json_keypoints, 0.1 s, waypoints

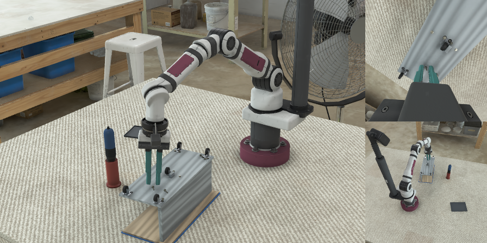R 535 -38 149, 8 -3 -100, -60 80 -7, 13. Camera 1475 824 887, -71 -57 -41, -61 79 -3
{"arm": {"points": [525.3, -34.1, 268.7, 545.3, -50.9, 150.4, 525.4, -24.3, 148.0]}}

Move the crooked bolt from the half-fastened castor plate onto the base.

{"arm": {"points": [532.9, -14.5, 283.6, 551.8, -34.6, 165.7, 535.3, -5.8, 162.8]}}
